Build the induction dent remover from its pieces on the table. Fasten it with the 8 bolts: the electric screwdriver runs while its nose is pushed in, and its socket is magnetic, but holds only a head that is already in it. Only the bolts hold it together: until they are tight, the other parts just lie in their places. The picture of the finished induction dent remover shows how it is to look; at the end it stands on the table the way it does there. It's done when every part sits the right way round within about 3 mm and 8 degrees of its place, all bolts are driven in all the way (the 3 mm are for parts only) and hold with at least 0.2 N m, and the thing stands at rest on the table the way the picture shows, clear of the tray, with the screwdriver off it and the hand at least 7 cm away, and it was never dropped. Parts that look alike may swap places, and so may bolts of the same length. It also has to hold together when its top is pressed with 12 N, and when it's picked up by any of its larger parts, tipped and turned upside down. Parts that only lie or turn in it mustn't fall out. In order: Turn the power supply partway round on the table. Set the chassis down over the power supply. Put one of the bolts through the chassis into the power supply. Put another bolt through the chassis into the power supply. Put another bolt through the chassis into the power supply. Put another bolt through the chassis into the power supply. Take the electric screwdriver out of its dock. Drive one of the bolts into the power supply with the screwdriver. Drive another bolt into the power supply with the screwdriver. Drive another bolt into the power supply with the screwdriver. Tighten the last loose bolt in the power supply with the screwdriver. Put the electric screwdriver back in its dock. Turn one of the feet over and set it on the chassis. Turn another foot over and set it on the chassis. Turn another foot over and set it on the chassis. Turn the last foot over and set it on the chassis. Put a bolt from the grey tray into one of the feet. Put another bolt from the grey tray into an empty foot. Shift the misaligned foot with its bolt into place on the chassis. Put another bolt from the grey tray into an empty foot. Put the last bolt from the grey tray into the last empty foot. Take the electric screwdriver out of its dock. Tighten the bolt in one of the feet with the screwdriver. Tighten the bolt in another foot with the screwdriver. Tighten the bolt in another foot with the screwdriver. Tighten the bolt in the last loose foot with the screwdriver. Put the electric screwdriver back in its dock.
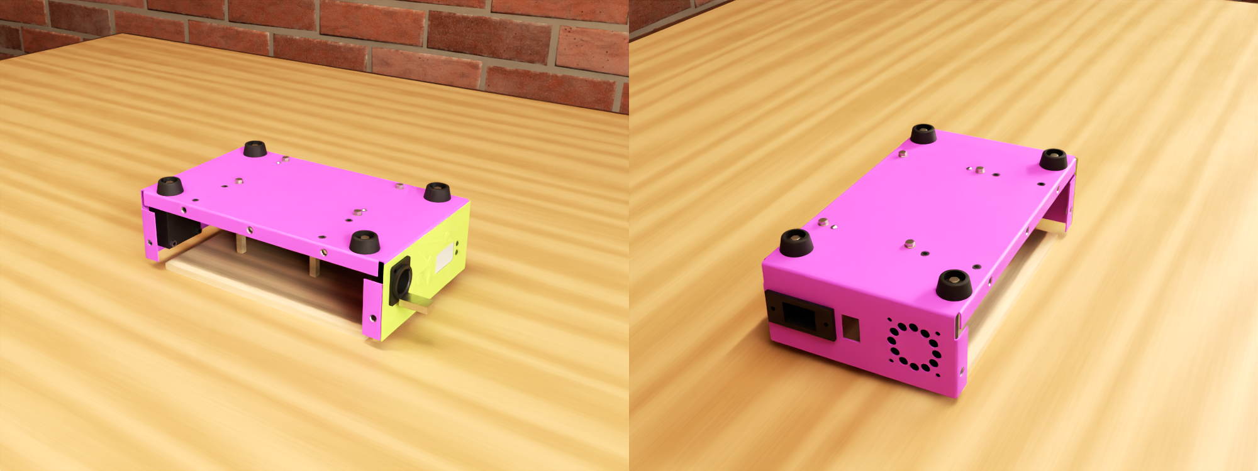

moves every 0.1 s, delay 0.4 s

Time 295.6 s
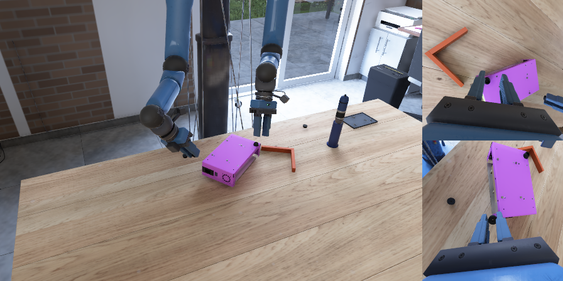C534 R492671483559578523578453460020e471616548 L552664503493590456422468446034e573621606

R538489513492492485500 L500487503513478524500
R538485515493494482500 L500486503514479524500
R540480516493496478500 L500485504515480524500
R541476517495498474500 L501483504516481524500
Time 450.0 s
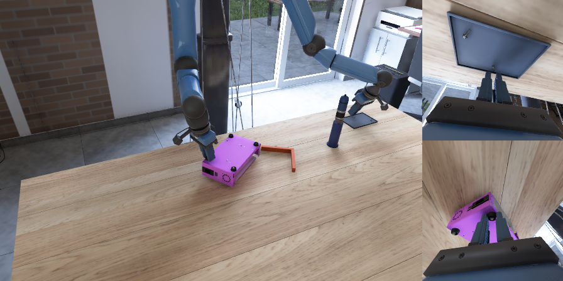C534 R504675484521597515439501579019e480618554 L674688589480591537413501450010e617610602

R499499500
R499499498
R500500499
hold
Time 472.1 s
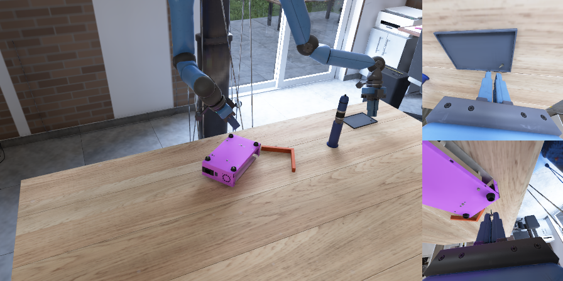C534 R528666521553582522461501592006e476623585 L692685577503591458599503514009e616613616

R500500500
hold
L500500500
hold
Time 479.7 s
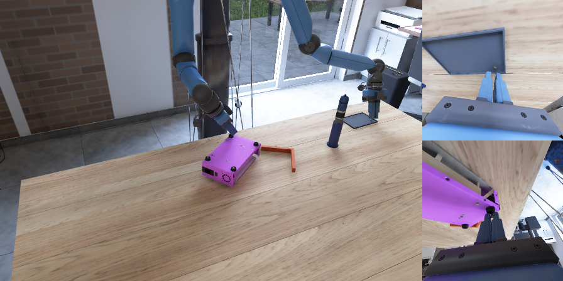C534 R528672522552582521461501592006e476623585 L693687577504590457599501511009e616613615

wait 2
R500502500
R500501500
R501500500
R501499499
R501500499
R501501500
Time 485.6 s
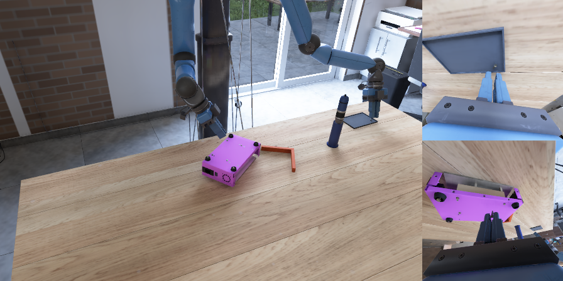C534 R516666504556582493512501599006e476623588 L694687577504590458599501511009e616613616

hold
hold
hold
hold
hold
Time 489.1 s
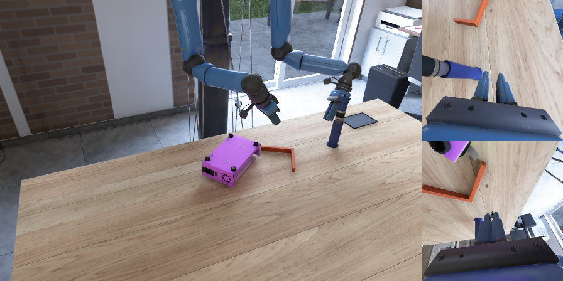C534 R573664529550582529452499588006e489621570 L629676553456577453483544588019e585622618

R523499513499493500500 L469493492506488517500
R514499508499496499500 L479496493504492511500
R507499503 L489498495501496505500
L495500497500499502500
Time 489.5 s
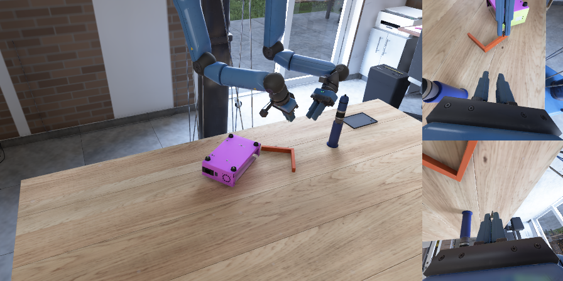C534 R591665539543583536436500577006e502617564 L606669546444563447439512579019e575623624

L498500499
R500500500
hold
hold
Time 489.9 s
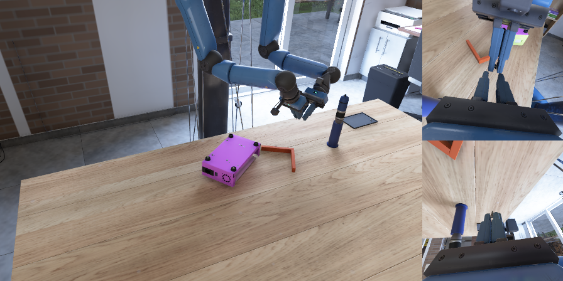C534 R596665542542583537432501574006e505616564 L599668543441558444431500572019e572623626

L500500500
L498502498
L497503496
L496503496
L496503497
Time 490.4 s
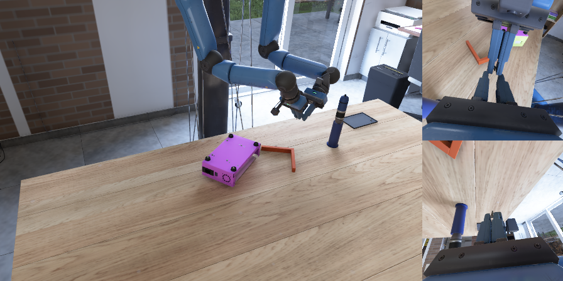C534 R596665542542583537432501574006e505616564 L598668543440557444431500572019e572623626

hold
hold
hold
hold
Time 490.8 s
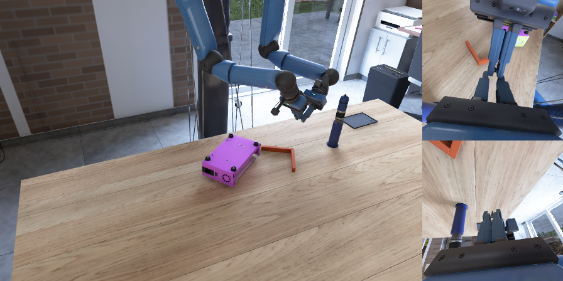C534 R596665542542583537432501574006e505616564 L597669541440557444431500573019e573623626

L500499500500500500480
hold
hold
hold
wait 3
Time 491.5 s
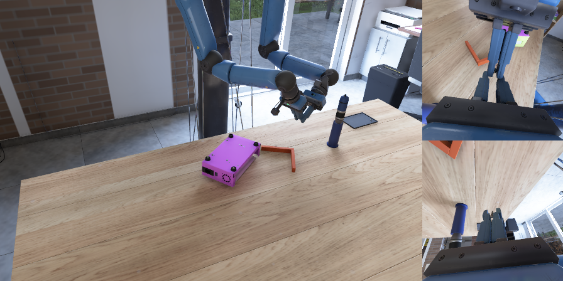C534 R596665542542583537432501574006e505616564 L596669541440557444431500572013e573623626

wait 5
L500500501500500500520
hold
L499500500
hold
hold
hold
hold
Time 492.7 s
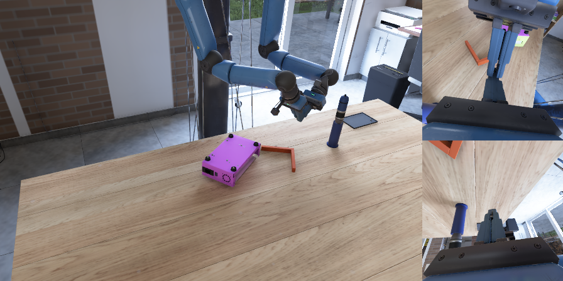C534 R596665542542583537432501574006e505616564 L596669541440557444431500572000e572623626

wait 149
L500500500500500500503
L500501500498500502500
L498502499495500506496
L497502499492500509500
L498503499490500510491
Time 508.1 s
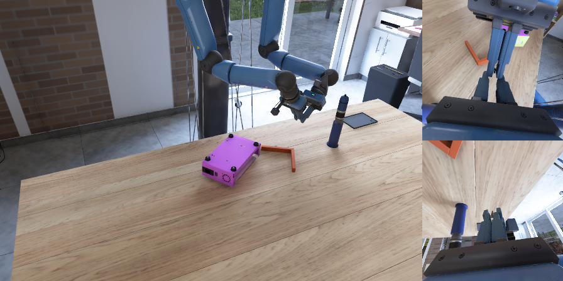C534 R596665542542583537432501574006e505616564 L596669541440557444431500572020e572623626

L499502498490499511500
L498501497491499510500
L498500498494500507500
L498498499497500503500
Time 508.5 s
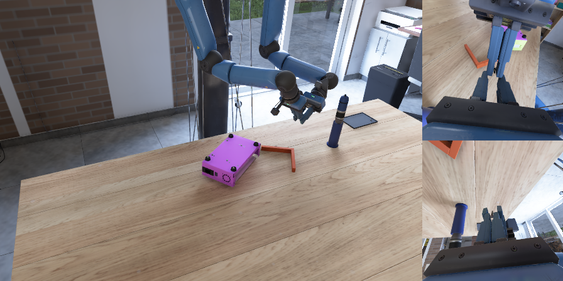C534 R596665542542583537432501574006e505616564 L596670541436548440431499573023e573623625

hold
L499499501
hold
hold
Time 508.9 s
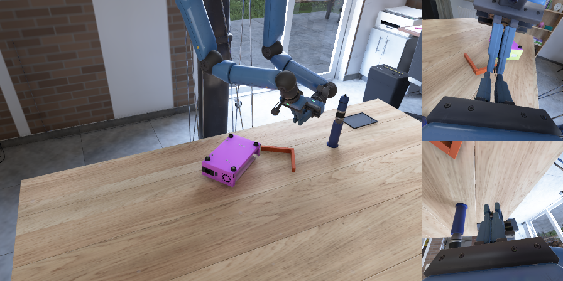C534 R596665542542583537432501574006e505616564 L595671540431530434431499572014e577623623

hold
hold
hold
hold
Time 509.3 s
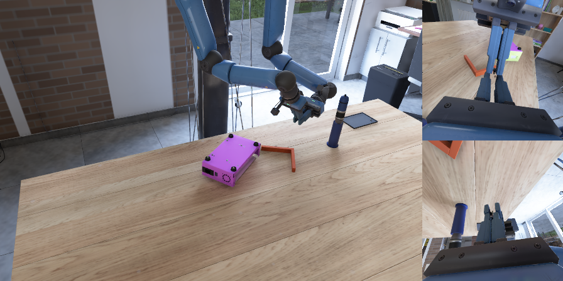C534 R596665542542583537432501574006e505616564 L595671540431529434431500572014e576623623

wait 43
L500500500500500500486
hold
hold
hold
hold
hold
hold
hold
hold
hold
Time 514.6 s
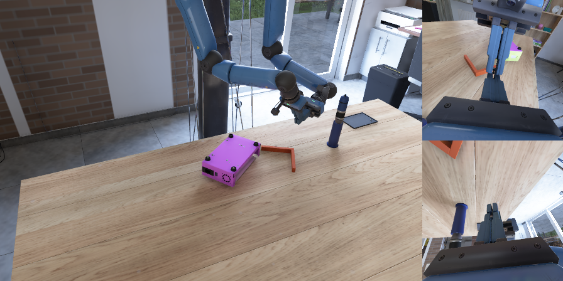C534 R596665542542583537432501574006e505616564 L595671540431530434431500572001e576623623

hold
hold
hold
hold
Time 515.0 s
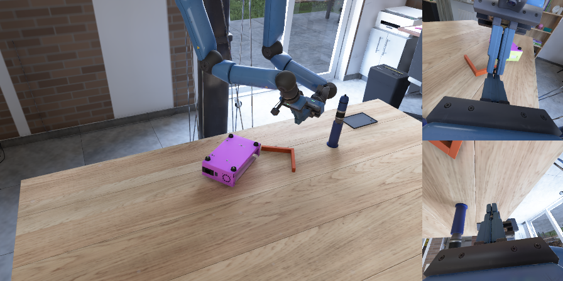C534 R596665542542583537432501574006e505616564 L595671540431530434431499572001e576623623

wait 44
R500500500500500501514
R500500500500500501510
R500499500500500500500
hold
R500500500
hold
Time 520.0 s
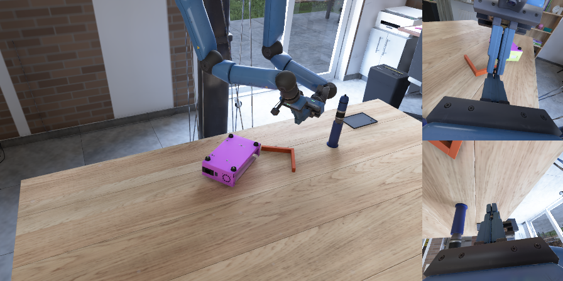C534 R596665542541583537432500574006e505616564 L595671540431529434431499572001e576623623

hold
hold
hold
hold
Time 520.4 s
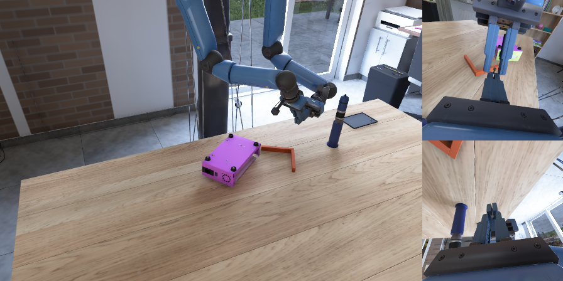C534 R596665542542583537432501574016e505616563 L595671540431529434431500572002e576623623

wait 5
R500499500
R499498500
R499497500498500502500
R500498501495500505500
R501499502493500508500
R500499501492500510500
R500499500491500510500
R500500501491500510500
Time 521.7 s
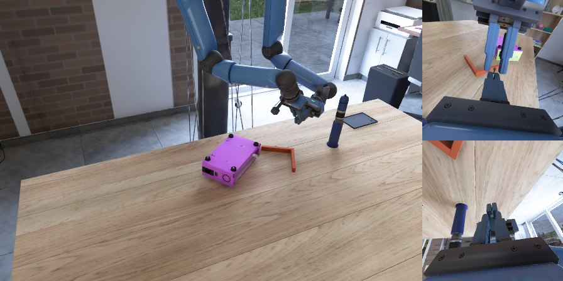C534 R596664542541584536432501574016e505616564 L595671540431530434431500572002e576623623

R500500501492500508500
R500500500495500505500
R500501500
hold
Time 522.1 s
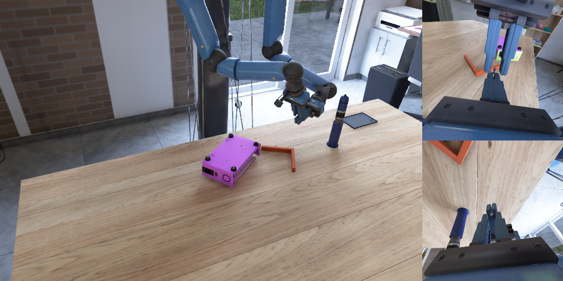C534 R596664542529592526432501574016e509615565 L595671540431529434431500572002e576623623

hold
hold
R500500501
hold
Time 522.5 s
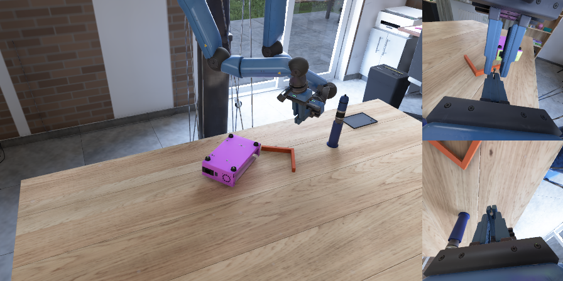C534 R596664542521596518432501574016e512614566 L595671540431529434431500572002e576623623

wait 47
R500500500500500500484
hold
hold
hold
hold
hold
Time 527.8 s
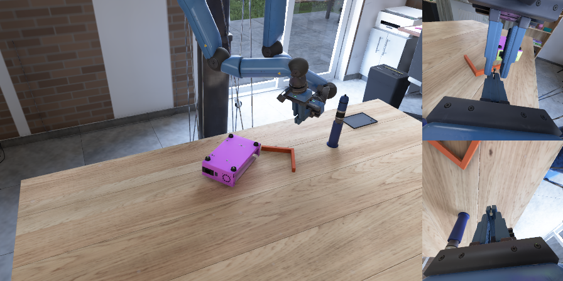C534 R596664542521596518432501574016e512614566 L595671540431529434431500572002e576623623

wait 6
L500499500500500500520
hold
hold
hold
hold
L500500500
hold
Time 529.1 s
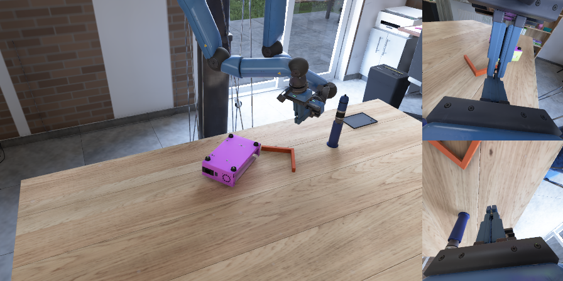C534 R596664542521596518432501574006e512614566 L595671540431530434431500572002e576623623

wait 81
L501499501
R499498500 L502499502
R499496500 L505498504
R498495500 L509497506499501499500
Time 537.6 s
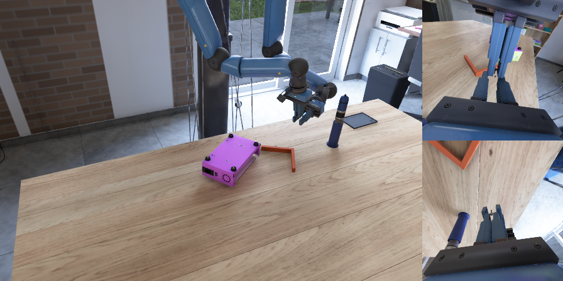C534 R596664542521596518432501574006e512614566 L595671540431529434431500572022e576623623

R495495499 L515498508498503495500
R489496497500501500500 L521501511496507489500
R481497495501503500500 L529505512493511483493
R473499492501504500500 L535508512491514477500
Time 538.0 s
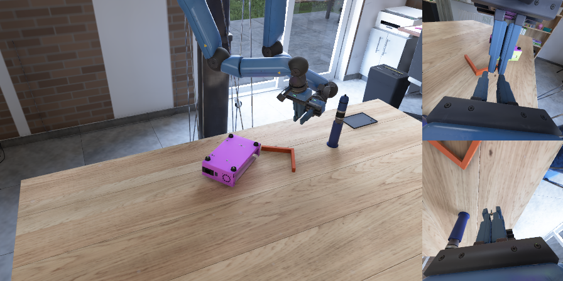C534 R596663542521596518432501574006e512614566 L596670541431530434431500572022e576623623

R469500491500504500500 L539509513490517473488
R468501491500504500500 L541509514490518472500
R467502490500504501500 L544509515490519472500
R468502489500504501500 L545510516490519473500
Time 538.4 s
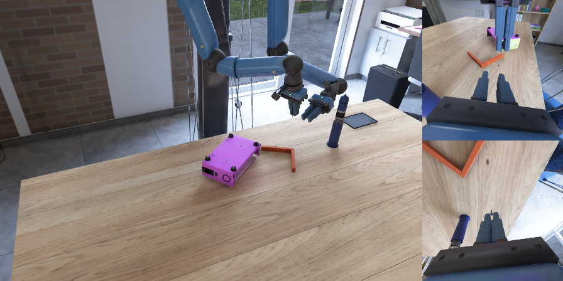C534 R589662541522596518435500576006e508616566 L607671546430539440443519580022e582623620

R468502490501504500500 L546509516490520473500
R468503492500504500500 L546508517490520472500
R468503492500505500500 L546507517491520472500
R468503492500505500500 L546508515491520473500
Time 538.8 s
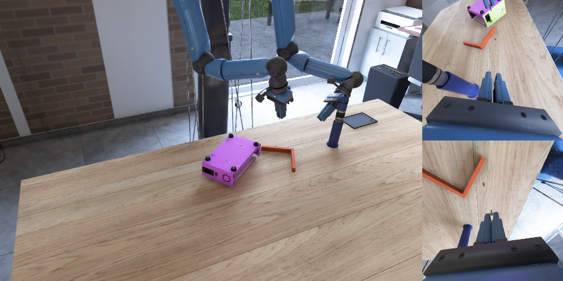C534 R573662535523596517440500580006e495620570 L628676554437562453486551585009e595620614

R469502491500504501500 L547508514491521473500
R470500489500505501500 L548508512492521473500
R469499489500505500500 L549508512492521472500
R468500490499505500500 L550506513493521472500
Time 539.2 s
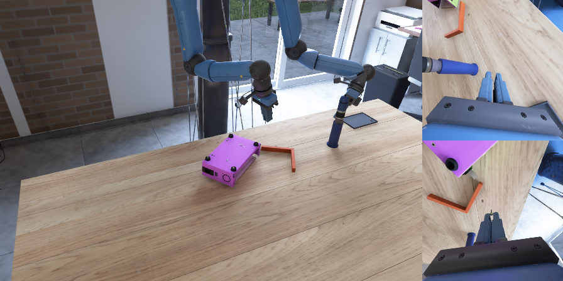C534 R561663531525596516445500584006e488621573 L646679561451577459529559576009e601619613

R467502492499505501500 L550505514493521473500
R467503493500505501500 L549505515494522473500
R470504494500505501500 L546504513495520474500
R475506494499505501500 L539504510495517476500
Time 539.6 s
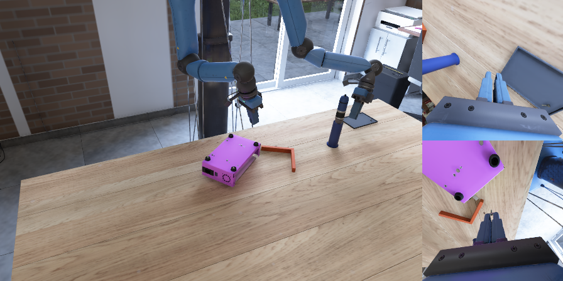C534 R547663526526596514452500588006e481622577 L667682568472588462572545552009e608616613

R481507495 L529505507496513482500
R487508497500502500500 L518508505499508489500
R493508499 L509508503500503494500
R498507499 L503505501
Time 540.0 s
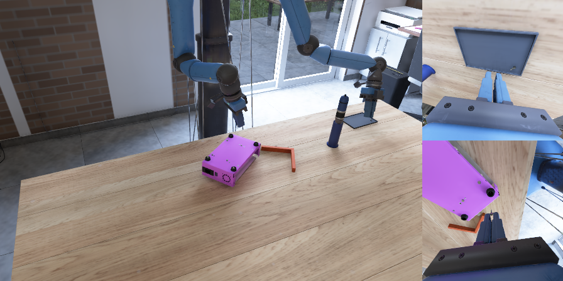C534 R533665523526596511459500591006e477623582 L687684574495591460596515522009e614614614

R500505499 L500503500499500499500
R500502500
L500500500500500500500
hold
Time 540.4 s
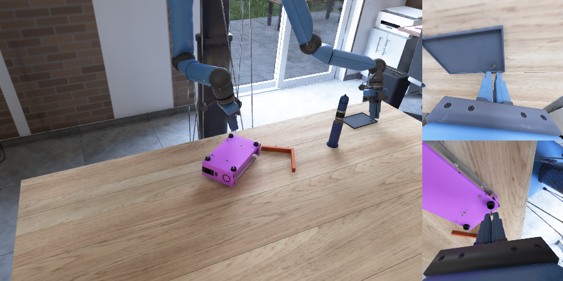C534 R528668522526596510461501592006e475623585 L694687576504591458599501511009e617613615

hold
hold
hold
hold
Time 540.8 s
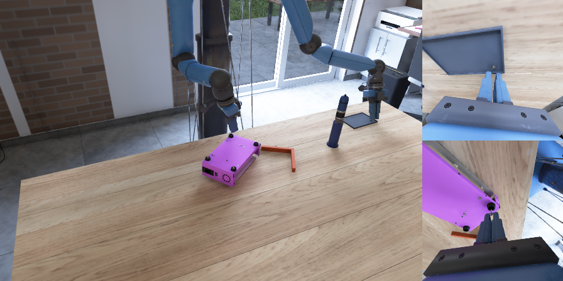C534 R528669521526596510461501592006e475623585 L694688576504590458599501511009e617613615

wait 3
R499503500
R498506501
R498507500
R499505499
R500503499
hold
hold
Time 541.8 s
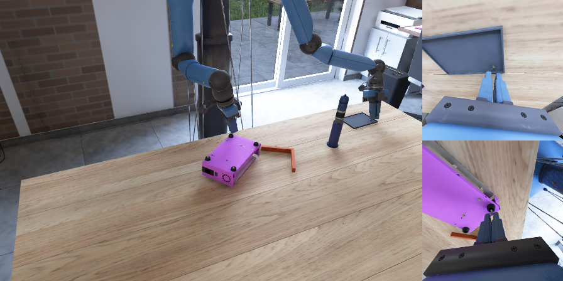C534 R528671522526596510461501592006e475623585 L694688576504590458599501511009e617613615

hold
hold
hold
R500502500
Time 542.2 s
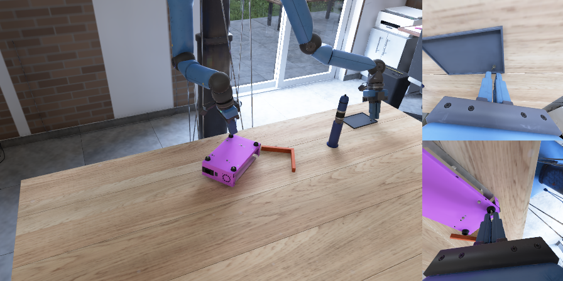C534 R528672521526596510461501592006e475623585 L694688576504590457599501511009e617613615

hold
R500503500
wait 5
R500501500
R501500500
R501498500
R501497500
hold
R500500500
R500503500
R500505499
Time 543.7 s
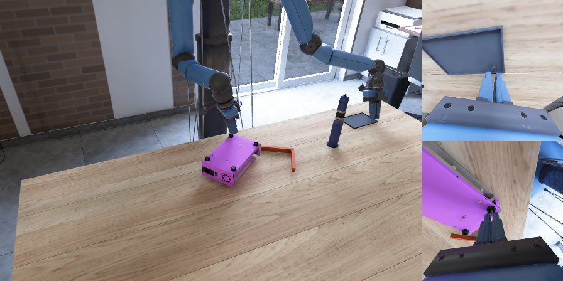C534 R528672521526596510461501592006e475623585 L694688576504590458599501511009e617613615

hold
hold
hold
hold
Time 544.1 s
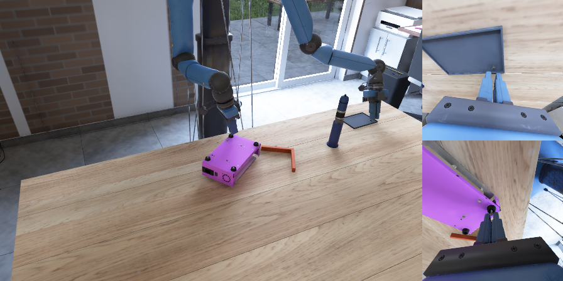C534 R528672521526596510461501592006e475623585 L694688576504590457599501511009e617613615

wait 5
R501500500
hold
R501499500
R501499500500500500514
R500500500500500500504
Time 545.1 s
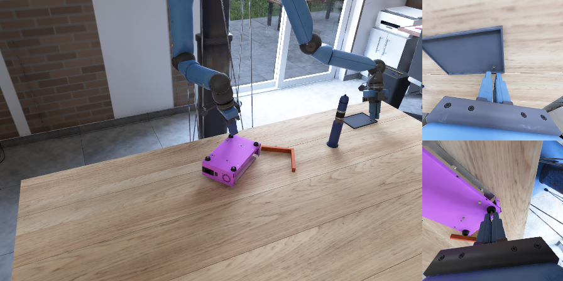C534 R528673521526596510461501592006e475623585 L694688576504590458599501511009e617613615

hold
hold
hold
hold
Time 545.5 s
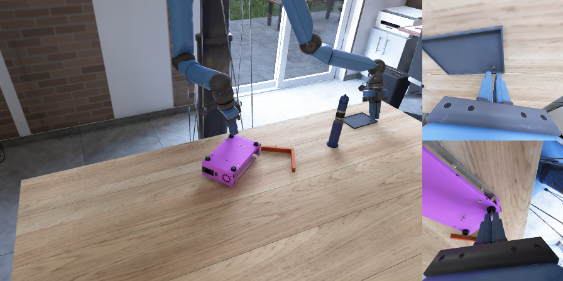C534 R528673521526596510461501592006e475623585 L694688576504590458599501511009e617613615

hold
hold
hold
hold
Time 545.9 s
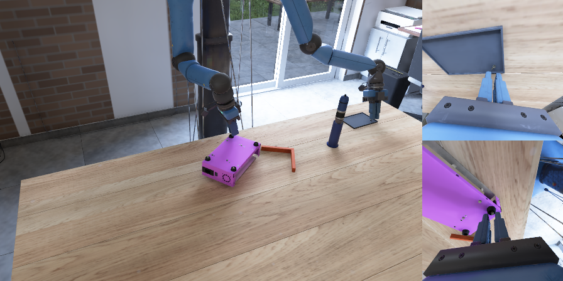C534 R528673521526596510461501592010e475623585 L694688576504590458599501511009e617613615

hold
hold
hold
hold
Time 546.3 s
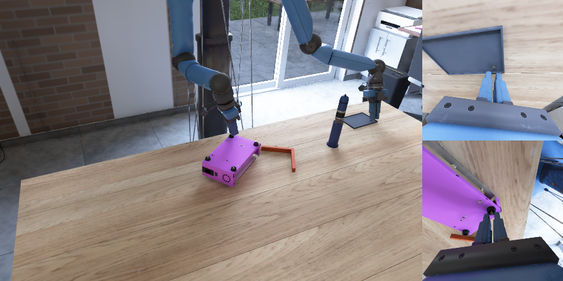C534 R528673521526596510461501592010e475623585 L694688576504590458599501511009e617613615

hold
hold
hold
hold
R500500500500500500518
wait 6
R499502500
R498504499
R498504499
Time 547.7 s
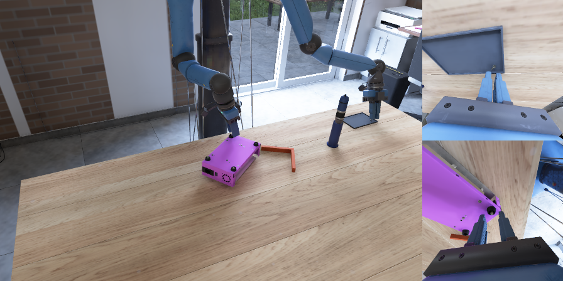C534 R528673521526596510461501592028e475623585 L694688576504590458599501511009e617613615

R498504499
hold
hold
R500499500500500500472
hold
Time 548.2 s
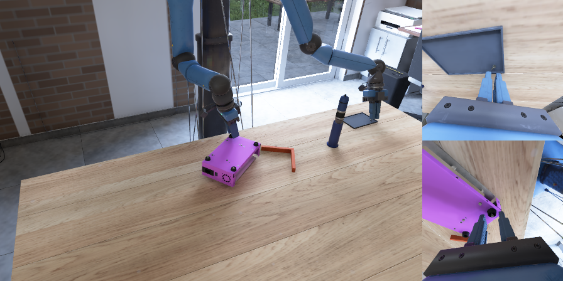C534 R528674521526596510461501592028e475623585 L694688576504590458599501511009e617613615

hold
hold
hold
hold
R500500501
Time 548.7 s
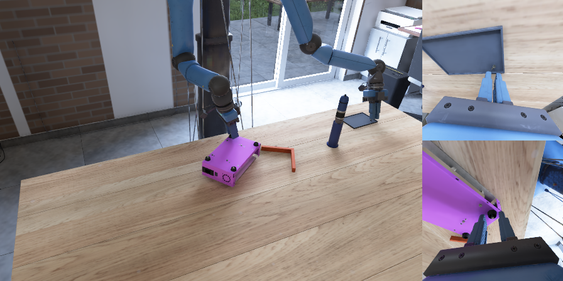C534 R528675520526596510461501592028e475623585 L694688576504590458599501511009e617613615

R501500502
R502501503
R500501501
R497500500500500500500
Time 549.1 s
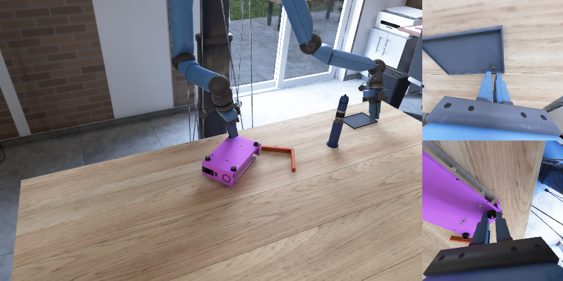C534 R528675520526596510461501592018e475623585 L694688576504590458599501511009e617613615

R498500499
R502500500
R502500501
R499501502
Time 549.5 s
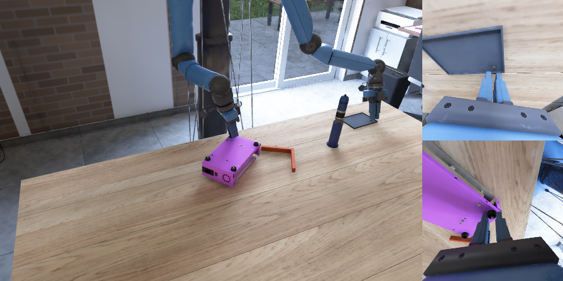C534 R528675521526596510461501592018e475623585 L694688576504590458599501511009e617613615

R498501501
R499501499
R501501499
R502500500
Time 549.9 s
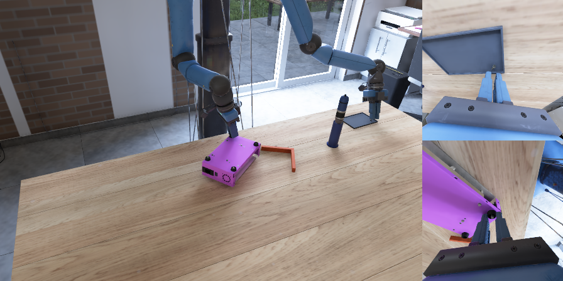C534 R528675521526596510461501592018e475623585 L694688576504590458599501511009e617613615

R501501500
R498501500
hold
R499501500500500500514
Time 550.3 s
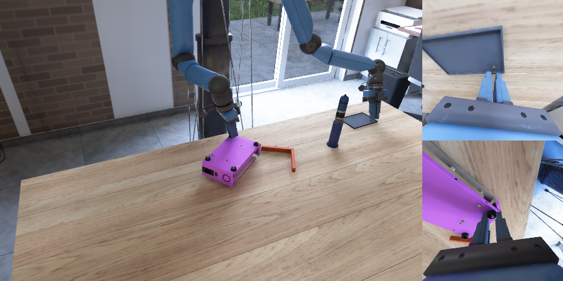C534 R528675521526596510461501592018e475623585 L694688576504590457599501511009e617613615

R500501500500500500510
hold
hold
hold
